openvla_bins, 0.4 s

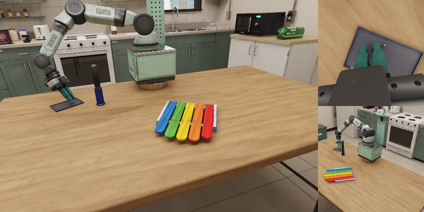R -478 -43 1046, 53 81 25, -24 43 -87, 12. Camera 431, -4 -90 -43

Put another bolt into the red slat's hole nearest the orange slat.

126 124 126 134 119 146 32
